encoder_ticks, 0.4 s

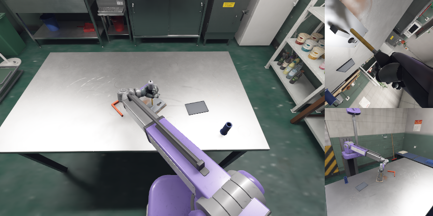R joints -37 73 220 -76 -97 14, 648 193 158, -20 -97 -11, 96 -18 -20, 0, tips 36 65 101, 19 31 73, 5 29 74, -8 26 69, -20 27 69. Torso joints 685. Base. Head 1 55. Camera 28 174 894, 57 1 -82, 2 -100 0
1623,2875,220,1187,943,2205,0,36,65,101,19,31,73,5,29,74,-8,26,69,-20,27,69,685,0,0,2048,2059,2674

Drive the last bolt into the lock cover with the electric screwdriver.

1624,2871,221,1185,943,2206,0,34,70,99,20,30,64,5,29,74,-8,28,52,-18,27,53,685,0,0,2048,2058,2674
